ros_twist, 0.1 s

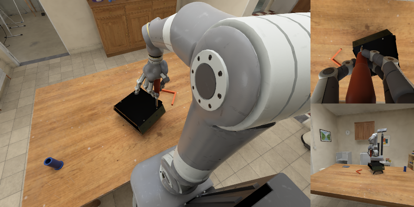R 436 -78 291, 1 0 -100, -2 100 0, 17, tips 0 -24 175, 30 7 177, 0 17 178, -30 95 176. Base. Camera 8 125 776, 56 -26 -79, -42 -91 0

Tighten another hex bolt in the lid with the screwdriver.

twist: {linear: {x: -0.004, y: 0.002, z: -0.001}, angular: {x: 0.02, y: 0.04, z: 0.00}}
gripper: {position: 0.002}
thumb: {thumb_x: 0.000, thumb_y: 0.000, thumb_z: 0.000}
index: {index_x: 0.000, index_y: 0.000, index_z: 0.000}
middle: {middle_x: 0.000, middle_y: 0.000, middle_z: 0.000}
ring: {ring_x: 0.000, ring_y: 0.000, ring_z: 0.000}
cmd_vel: {linear: {x: 0.000, y: 0.000}, angular: {z: 0.00}}
